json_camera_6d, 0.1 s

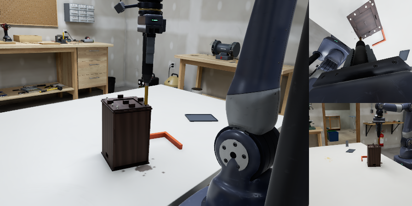R -20 -131 744, -5 96 29, -26 -29 92, 33. Base. Camera 436, 6 -96 -29
{"arm": {"position": [-0.020, -0.131, 0.744], "rotation": [-0.964, 0.027, -0.264, -0.260, -0.294, 0.920], "gripper": 0.033}, "base": [0.000, 0.000, 0.000]}

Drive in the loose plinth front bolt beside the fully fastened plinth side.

{"arm": {"position": [-0.020, -0.126, 0.745], "rotation": [-0.964, 0.026, -0.264, -0.260, -0.292, 0.920], "gripper": 0.000}, "base": [0.000, 0.000, 0.000]}
